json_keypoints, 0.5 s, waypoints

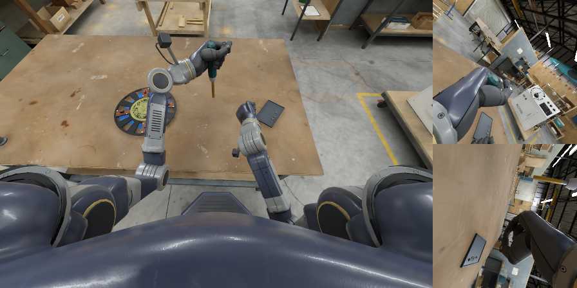R 483 -159 855, 56 -65 -51, 77 64 3, 0, tips 18 42 105, 19 54 107, 6 45 62, -10 43 56, -22 42 51. L 534 -53 1078, -6 -100 -3, -99 6 -8, 0, tips 34 -65 102, 20 -41 66, 5 -39 66, -9 -34 62, -22 -32 59. Base. Head 0 64. Camera 95 0 1350, 44 0 -90, 0 -100 0
{"right": {"points": [415.9, -81.5, 916.2, 475.7, -165.7, 854.4, 491.1, -152.9, 855.0], "thumb": [17.8, 41.6, 105.5], "index": [18.9, 53.7, 107.3], "middle": [6.4, 45.0, 62.4], "ring": [-9.9, 42.8, 55.8], "little": [-22.0, 41.9, 50.7]}, "left": {"points": [541.2, 66.9, 1080.8, 523.8, -52.2, 1076.8, 543.7, -53.5, 1078.5], "thumb": [34.4, -65.2, 102.0], "index": [20.5, -40.8, 65.5], "middle": [5.4, -39.2, 66.1], "ring": [-9.4, -33.8, 61.5], "little": [-22.2, -32.4, 58.9]}, "base": [0.0, 0.0, 0.000], "head": [0.001, 1.111]}

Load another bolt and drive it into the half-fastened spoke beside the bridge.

{"right": {"points": [411.8, -17.1, 886.6, 484.4, -109.3, 859.8, 499.1, -95.7, 859.9], "thumb": [19.9, 55.4, 96.2], "index": [22.2, 41.1, 99.1], "middle": [6.4, 45.0, 62.3], "ring": [-10.0, 43.0, 55.7], "little": [-21.1, 40.7, 52.2]}, "left": {"points": [529.4, -24.8, 1082.0, 487.9, -137.8, 1078.1, 507.1, -143.1, 1079.3], "thumb": [33.6, -66.5, 101.3], "index": [21.3, -46.3, 55.6], "middle": [5.5, -45.1, 56.0], "ring": [-10.3, -44.8, 55.4], "little": [-22.2, -40.4, 49.8]}, "base": [0.1, -0.3, 0.000], "head": [-0.001, 1.110]}
